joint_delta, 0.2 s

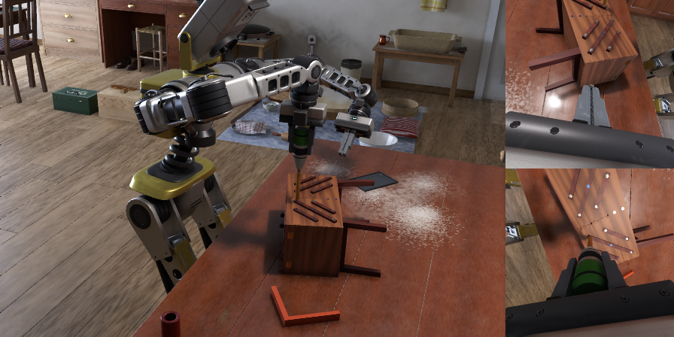R joints 115 27 -94 101 -66 93 -31, 395 -67 305, -1 0 -100, 97 25 -1, 37. L joints 71 76 -77 104 -49 66 -74, 401 231 193, 0 -76 -65, -100 0 0, 2. Torso joints 383. Base. Camera 987 -1351 885, -45 79 -41, 86 50 2

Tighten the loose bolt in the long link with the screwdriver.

R508499491502506493592463 L500501500501500500500498
